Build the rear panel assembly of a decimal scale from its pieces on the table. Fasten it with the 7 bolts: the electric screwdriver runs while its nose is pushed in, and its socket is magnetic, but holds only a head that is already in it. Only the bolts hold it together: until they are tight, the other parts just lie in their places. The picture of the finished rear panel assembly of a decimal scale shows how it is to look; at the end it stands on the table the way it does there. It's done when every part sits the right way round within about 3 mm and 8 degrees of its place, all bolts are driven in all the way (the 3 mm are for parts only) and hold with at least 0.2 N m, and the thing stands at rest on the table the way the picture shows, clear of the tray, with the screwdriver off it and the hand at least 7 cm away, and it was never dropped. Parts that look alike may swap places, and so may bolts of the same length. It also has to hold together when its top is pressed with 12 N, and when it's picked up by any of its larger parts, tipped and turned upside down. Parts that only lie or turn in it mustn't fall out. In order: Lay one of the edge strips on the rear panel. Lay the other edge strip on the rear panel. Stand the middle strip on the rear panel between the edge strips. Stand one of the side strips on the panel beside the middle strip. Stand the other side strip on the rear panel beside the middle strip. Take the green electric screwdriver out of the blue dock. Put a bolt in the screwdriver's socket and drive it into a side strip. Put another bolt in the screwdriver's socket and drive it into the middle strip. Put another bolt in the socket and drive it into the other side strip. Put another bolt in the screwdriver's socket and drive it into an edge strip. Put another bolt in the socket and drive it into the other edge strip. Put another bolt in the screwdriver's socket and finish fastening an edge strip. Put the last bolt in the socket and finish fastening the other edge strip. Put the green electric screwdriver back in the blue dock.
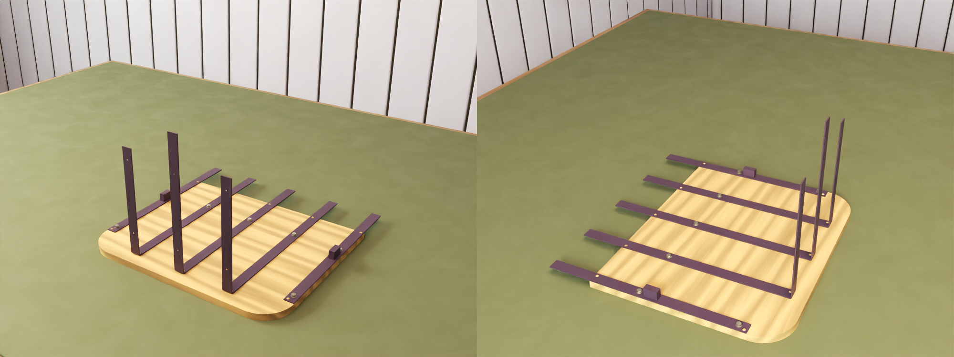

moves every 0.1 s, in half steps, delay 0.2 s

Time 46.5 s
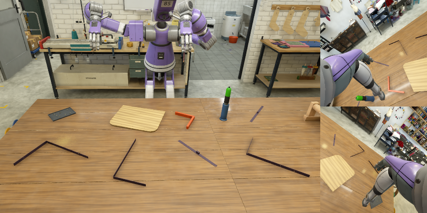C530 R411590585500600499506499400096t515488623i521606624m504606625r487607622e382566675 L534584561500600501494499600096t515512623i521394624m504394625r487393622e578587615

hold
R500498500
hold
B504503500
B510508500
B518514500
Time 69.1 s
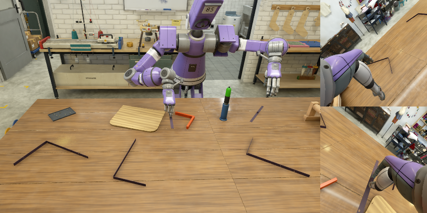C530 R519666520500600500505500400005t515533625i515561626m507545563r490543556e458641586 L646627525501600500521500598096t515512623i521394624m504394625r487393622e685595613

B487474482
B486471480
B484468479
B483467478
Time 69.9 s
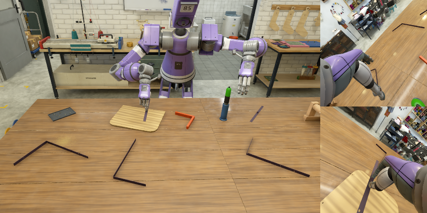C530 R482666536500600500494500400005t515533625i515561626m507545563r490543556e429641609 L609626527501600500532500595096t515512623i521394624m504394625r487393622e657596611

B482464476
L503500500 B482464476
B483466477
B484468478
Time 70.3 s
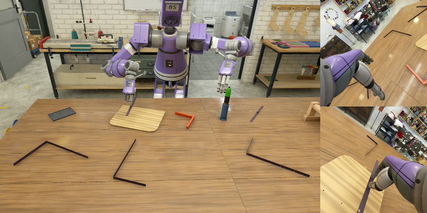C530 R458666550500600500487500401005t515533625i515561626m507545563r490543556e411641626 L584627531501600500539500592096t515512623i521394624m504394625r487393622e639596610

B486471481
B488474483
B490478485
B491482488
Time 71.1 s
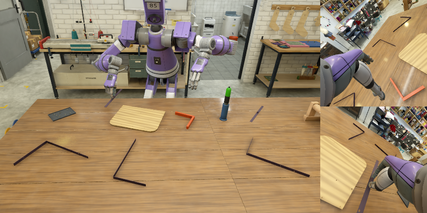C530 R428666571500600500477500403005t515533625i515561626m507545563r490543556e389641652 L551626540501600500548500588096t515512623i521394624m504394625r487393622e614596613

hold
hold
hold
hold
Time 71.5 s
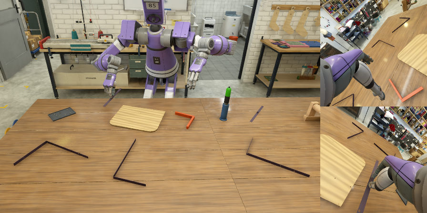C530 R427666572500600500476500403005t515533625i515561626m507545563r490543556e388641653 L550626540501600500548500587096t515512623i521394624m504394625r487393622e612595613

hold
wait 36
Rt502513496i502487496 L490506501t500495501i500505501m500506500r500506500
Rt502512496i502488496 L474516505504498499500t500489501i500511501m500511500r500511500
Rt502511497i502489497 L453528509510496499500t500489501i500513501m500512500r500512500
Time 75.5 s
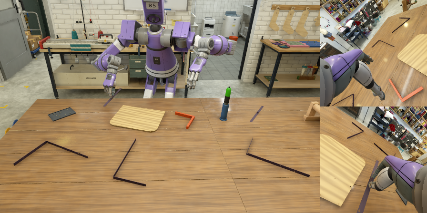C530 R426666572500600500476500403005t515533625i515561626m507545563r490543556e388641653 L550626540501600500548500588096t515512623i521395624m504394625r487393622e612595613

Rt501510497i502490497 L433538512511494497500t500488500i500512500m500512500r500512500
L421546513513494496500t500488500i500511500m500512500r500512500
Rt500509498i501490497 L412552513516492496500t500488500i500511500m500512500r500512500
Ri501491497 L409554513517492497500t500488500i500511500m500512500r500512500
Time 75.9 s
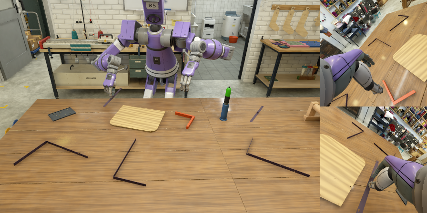C530 R426666572500600500476500403005t516533625i516561626m507545563r490543556e388641653 L538633542502600506545493589071t515497624i521411626m504410625r488409622e608602606

Rm500500501r500500501 L409554513516492496500t500489500i500512500m500512500r500512500
L411554514514494497500t500490500i500511500m500511500r500511500
Rt501509497m500499501 L406556515514494497500t500492500i500506500m500505500r500505500e424540451
L409556515516492496500t500497500i500503500m500503500r500503500
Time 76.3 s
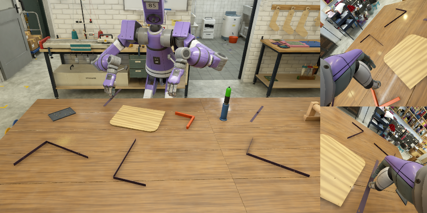C530 R426666572500600500476500403005t515533625i516561626m507545563r490543556e388641653 L519644545504598518540482590041t515482624i521426626m504426625r488425622e595613592

L411552514516492496500t500501500m500501500
R507506499 L409554515517492497500t500497499i500503499m500503499
R518516496i501492498 L409556515516492499500t500493499i500504499
R530528493 L412556513514494497500t500498500i500499500m500500501
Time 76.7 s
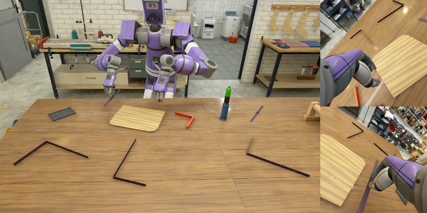C530 R426667572500600500476500403005t515533625i516561626m507544564r490543557e388641653 L500656549505595530534470589033t515478624i521431626m504430625r488430622e578622582

R536540491 L415558513514494497500m500499501
R536552491t501508498 L421562516513494499500
R530560493i501491497 L429566516511494497500e434524500
R517554497 L446560510509494497500
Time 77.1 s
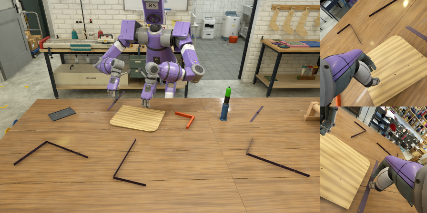C530 R433674570500600500476500403005t515533624i516561626m507544564r490543557e392645651 L481668552505591542529459586029t515475624i521431625m504431626r488430622e559629578

R506542497 L462548506506496500500
R501528499 L479530504
L490514501
L497502500500500500500
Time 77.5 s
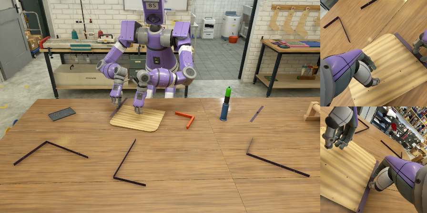C530 R436684569500600501476500403005t516533625i515561625m507544564r490543557e396649652 L470680555505588547525453585029t515475624i521431625m504431626r488430622e546634579

hold
hold
hold
hold
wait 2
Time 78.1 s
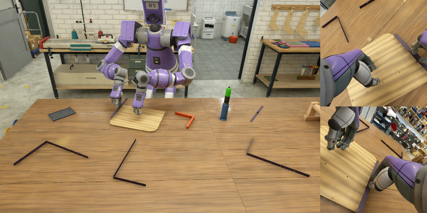C530 R436685569500600500476500403005t515533625i515561625m507544564r490543557e397650653 L470681555505588547525453585029t515475624i521431625m504431626r488430622e545634579

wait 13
Rt500508498
hold
hold
hold
hold
R500506500
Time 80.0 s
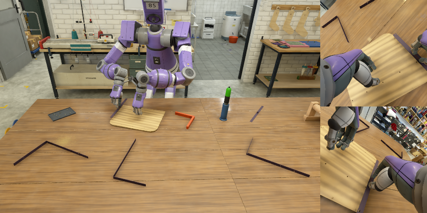C530 R436685569500600500476500403005t515532625i515561625m507544564r490543557e397650653 L470681555505588547525453585029t515475624i521431625m504431626r488430622e545634579

R501516499499498501500
R504520499
R503516497
R501510499
Rt501509498
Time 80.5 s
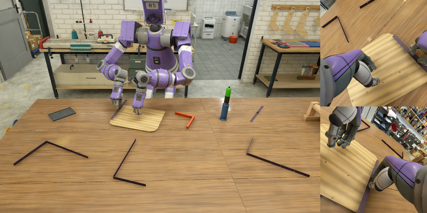C530 R436688569499600500477499403005t515532625i515561625m507544564r490543557e397650654 L470681555505588547525453585029t515475624i521431625m504431626r488430622e545634579

hold
hold
hold
hold
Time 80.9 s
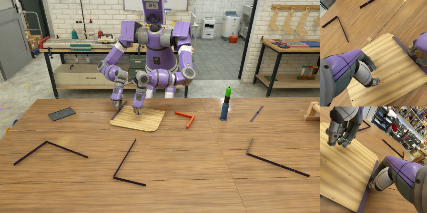C530 R436689569499600500477499403005t515532625i515561625m507544564r490543557e398651654 L470681555505588547525453585029t515475624i521431625m504431626r488430622e545634579

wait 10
Ri501492498
hold
hold
hold
hold
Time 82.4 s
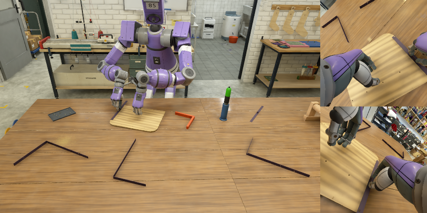C530 R436689569499600499477499403005t515533625i515561626m507544564r490543557e398651654 L470681555505588547525453585029t515475624i521431625m504431626r488430622e545634579

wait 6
R500502500
R500504500500502497500
R500504500
R500504500
hold
R500502500
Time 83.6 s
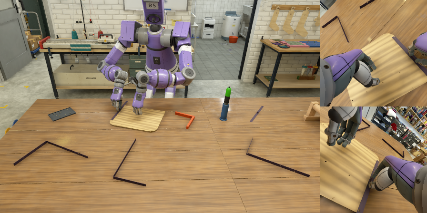C530 R436690569500600500476500403005t515533625i515561626m507544564r490543557e398651654 L470681555505588547525453585029t515475624i521431625m504431626r488430622e545634579

hold
hold
hold
hold
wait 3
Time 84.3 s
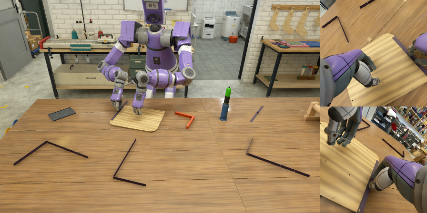C530 R436690569500600500476500403005t515533625i515561626m507544564r490543557e398651654 L470681555505588547525453585029t515475624i521431625m504431626r488430622e545634579

Ri501492498
hold
hold
Rt500508498
hold
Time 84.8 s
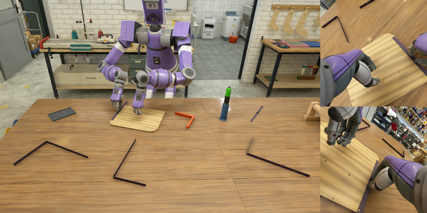C530 R436690569500600499476500403001t516535624i516558625m507544564r490543557e398651654 L470681555505588547525453585029t515475624i521431625m504431626r488430622e545634579

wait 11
Rt501506498i501495498
Rt500502499i500498499
Rt500499500i500501500
Rt500499500i500501500
Rt500498500i500502500
Rt500498500i500502500
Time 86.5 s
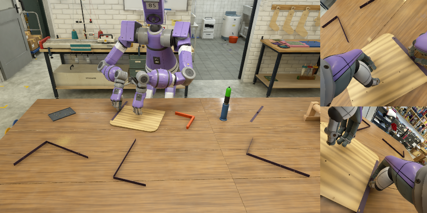C530 R436690569500600499476500403003t515534624i516560625m507544564r490543557e398651654 L470681555505588547525453585029t515475624i521431625m504431626r488430622e545634579

Rt500495500i499505500m500499503r500499502
Rt500491500i499509500m500499506r500499505
Rt500492500m500499507r500498506
Rm500500506r500498506
Rm500500504r500499504
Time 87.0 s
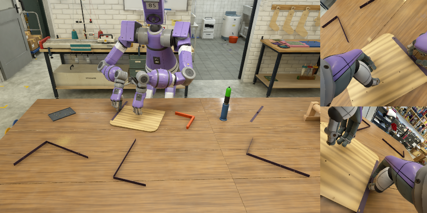C530 R436690569500600500476500403013t515527624i515567625m507543568r490542560e398651654 L470681555505588547525453585029t515475624i521431625m504431626r488430622e545634579

Rr500500503
R500498500
R500486500m500500501
R500472500
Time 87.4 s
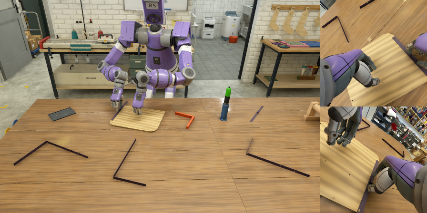C530 R436690569500600500476500403018t515524624i515570625m507543573r490540566e398651654 L470681555505588547525453585029t515475624i521431625m504431626r488430622e545634579

R500462500
R497456500e488486484
R497464500
R500472500
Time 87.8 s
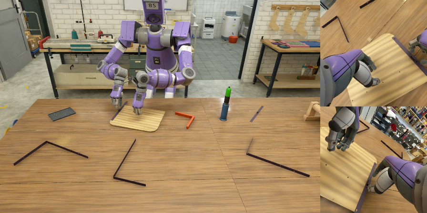C530 R437684569500600499476499403018t515524624i515570625m507543574r490540566e397650653 L470681555505588547525453585029t515475624i521431625m504431626r488430622e545634579

R501486501 L500500500
hold
hold
R499500499
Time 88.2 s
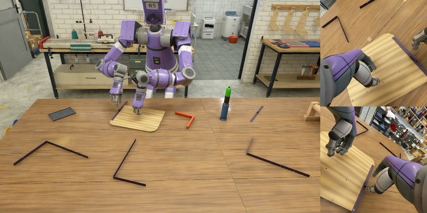C530 R436679569500600499476500403018t515524624i515570625m507543574r490540566e396648651 L470681555505588547525453585029t515475624i521431625m504431626r488430622e545634579

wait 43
B499502502
B496507505
B492512509
R504498501 B489517513
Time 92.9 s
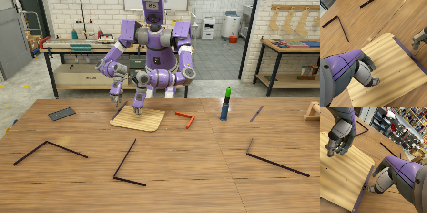C530 R437679569501600500476500403018t515524624i515570625m507543574r490540566e396648651 L470681555505588547525453585029t515475624i521431625m504431626r488430622e546634579

B486522517
B484526520
B481529522
B479532525
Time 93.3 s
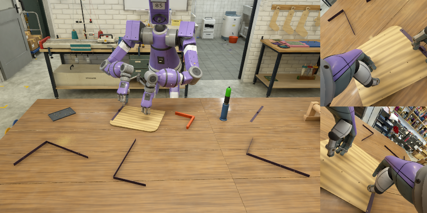C530 R450679570501600500480500402018t515524624i515570625m507543574r490540566e404648650 L484681557503588548522453586029t515475624i521431625m504431626r488430622e557634584

B478534526
B476537528
B476537529
B476537530
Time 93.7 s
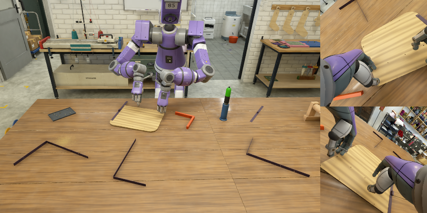C530 R473679572500600500488500401018t515524624i515570625m507543574r490540566e421648648 L508681562499588548515453587029t515475624i521431625m504431626r488430622e578634593

B477536528
R497500500501500499500 B477535527
R500500500 B478533526
R500500500 B480531524
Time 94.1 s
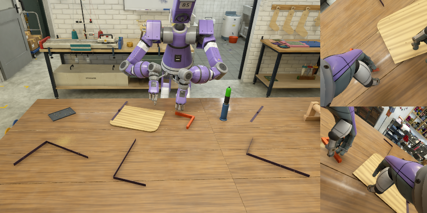C530 R500679576501600500496500400018t515524624i515570625m507543574r490540566e441648648 L535681569495588547508453588029t515475624i521431625m504431626r488430622e602634607

B483527521
B486522517
B488518514
B491514510
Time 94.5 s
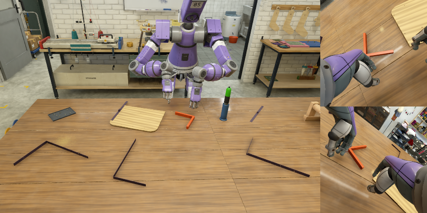C530 R521679582501600500503500400018t515524624i515570625m507543574r490540566e458648649 L557681577492588547502453588029t515475624i521431625m504431626r488430622e621634620

B495509506
hold
hold
hold
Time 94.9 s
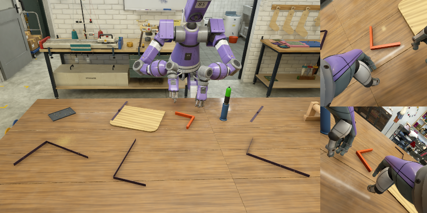C530 R529679585501600500506500400018t515524624i515570625m507543574r490540566e466648651 L565681581490588547499453588029t515475624i521431625m504431626r488430622e630634626

hold
hold
hold
hold
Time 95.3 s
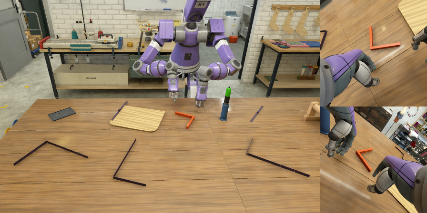C530 R529679584501600500506500400018t515524624i515570625m507543574r490540566e466648650 L565681581491588547499453588029t515475624i521431625m504431626r488430622e630634626

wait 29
Lt500504501i500495501m500504497r500501500
Lt500515502i498486502m501517486r501513493
Lt500523501i496473500m501524469r502526476
Lt500530498i495474498m501520461r502528456
Lt500522497i496483497m501506470r503515459
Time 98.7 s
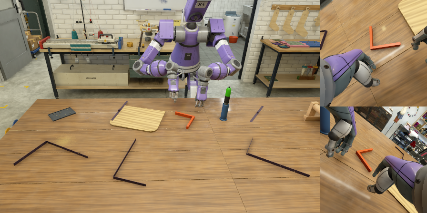C530 R529679584501600500506500400018t515524624i515570625m507543574r490540566e466648650 L565681581491588547499453588035t515481626i520424627m505438620r488434620e630634626

Lm501501485r500503475
Lt500505499i499496499m501501494r499499489
Lm500501495r500499494
Li500498500m500500496r500499497
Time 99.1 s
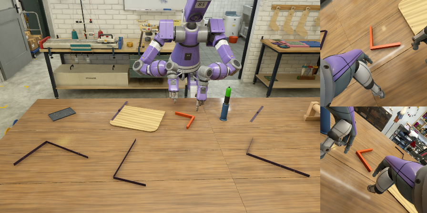C530 R529679584501600500506500400018t515524624i515570625m507543574r490540566e466648650 L565681581491588547499453588068t515510624i515398625m506456579r490461572e630634626

hold
hold
hold
Li500498499
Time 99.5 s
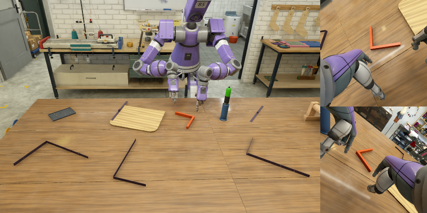C530 R529679584501600500506500400018t515524624i515570625m507543574r490540566e466648650 L565681581491588547499453588070t515512623i515396624m506457574r490460566e630634626

hold
hold
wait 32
R497494500 L506496503499502499500t500491501i500503500
R487476498501498501500 L522488512496508499500t500486501i500509500
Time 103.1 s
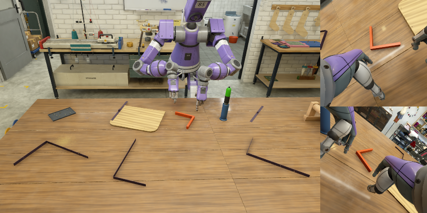C530 R529679584501600500506500400018t515524624i515570625m507543574r490540566e466648650 L565681581491588547499453588069t515512623i515399625m506457574r490460566e630634626

R476454495503496500500 L544478519492516500500t500485501i500509500
R465434492504496501500 L565472524486524500500t500488500i500506499
R456420492506494503500 L580468528484526498500t500487500i500508499
R452420491506492503500 L589474531484526498500t500487500i500510500
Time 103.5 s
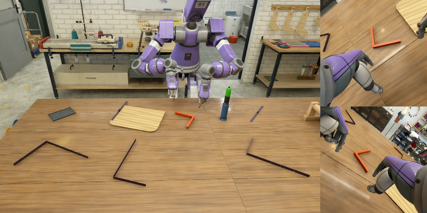C530 R525672584501600502507502400018t515524624i515570625m507543574r490540566e464646649 L571678583495590543507457590049t515497624i515409626m506457574r490460566e635634628

R451422489504490501500 L596482530484524501500t500488500i500511500
R451430489503490500500 L599494527486518505500t500490500i500512500
R451438489503490500500 L600504523487514507500t500499500i500505500e586468581
R454446489501490501500 L600514514489510505500t501491498i501511498m500500498r500500498
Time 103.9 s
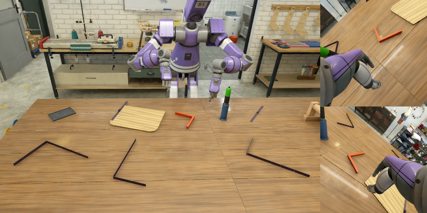C530 R515655582499600504514504401018t515524624i515570625m507543574r490540566e457637646 L591673589502595531523469592028t515482624i515421626m506457574r490460566e655630639

R455454491501492501500 L600518506489508505500t502478494i503522494m500500497r500500497
R456462492500492500500 L599518496490508507500t503468489i504531489m500500497r500500497
R456466495499492499500 L603514489489510505500t502478493i503521493m500500497r500500497
R459468498499494499500 L604510483489510503500t498517506i497483506m500500502r500500503
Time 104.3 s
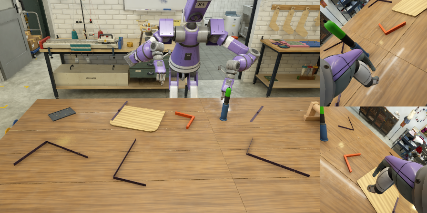C530 R505644580498600505520506402018t515524624i515570625m507543574r490540566e451629646 L613676591500597523532479592000t516464621i517442622m506457572r490460564e671623656

R460468499499494499500 L604508478489512503500t498518506m500500502
R460470499497494500500 L604504472490514501500i497485504m500500502r500500503
R463474499497496500500 L601500469489516500500m500500502
R465476501497496500500 L597498468489516500500t500502500
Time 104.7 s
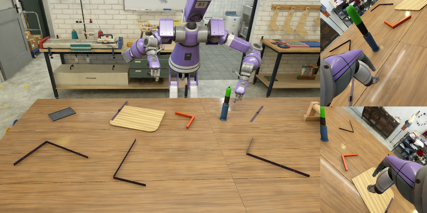C530 R496637580499600504525504403018t515524624i515570625m507543574r490540566e446623650 L635678587498599515540487590013t515472624i516432625m506457572r490460566e678616667

R465476501499496499500 L598498466489516500500
R463476502499496499500e480472522 L597496462490516498500
R466476502497496500500 L591494462490516498500
R470478504497496500500 L581494466490514498500e486506466
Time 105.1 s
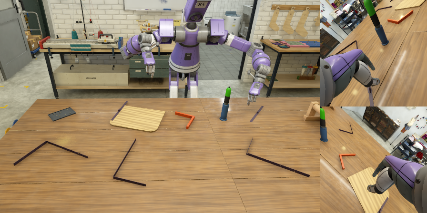C530 R488632580499600502529502404018t515524624i515570625m507543574r490540566e442619654 L656677580499600507551494586017t515476625i515430626m506457574r490460566e679615668

R476484504499498499500 L568496473492512497500
R482488501499498499500 L550496480494510497500
R490494501 L527498488497506497500
L513498493
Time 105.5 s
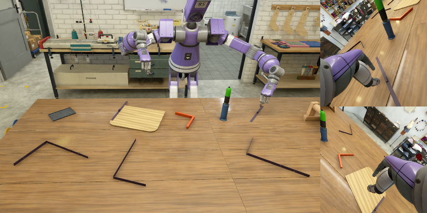C530 R483627580500600500531500405018t515524624i515570625m507543574r490540566e439614658 L672676573500600501559499581017t515476625i515430626m506457574r490460566e676617661

L504500499
R500500500 L500500500500500500500
L500500500
hold
hold
